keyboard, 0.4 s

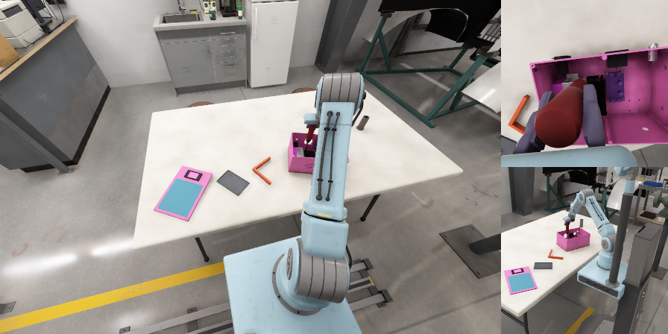R 329 596 746, 1 91 41, 100 0 -3, 34. Base. Camera 1568, 0 78 63, 100 0 0

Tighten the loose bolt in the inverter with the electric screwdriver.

> a1 f2 s2 x34
